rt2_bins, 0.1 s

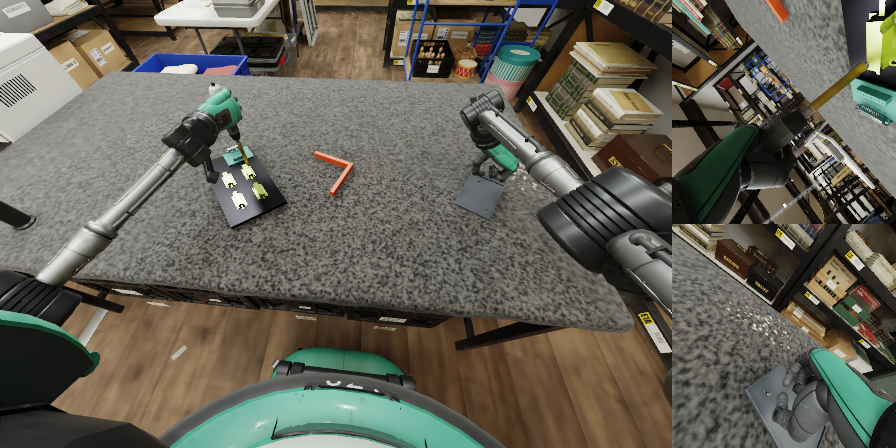R 647 -351 32, 0 0 -100, -8 -100 0, 2, tips 18 35 106, 18 60 108, 6 43 74, -10 40 66, -22 39 59. L 684 377 193, 76 65 -5, -64 76 11, 0, tips 34 -64 103, 20 -40 66, 5 -39 66, -10 -35 61, -22 -33 58. Base. Camera 137 9 509, 55 7 -83, 10 -99 -1

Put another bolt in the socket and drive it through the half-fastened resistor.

0 128 128 128 128 128 128 249 128 128 128 128 128 128 128 128 128 128 128 128 128 128 128 128 128 127 128 128 128 255 128 128 128 128 128 128 128 128 128 128 128 128 128 128 128 128 128 128
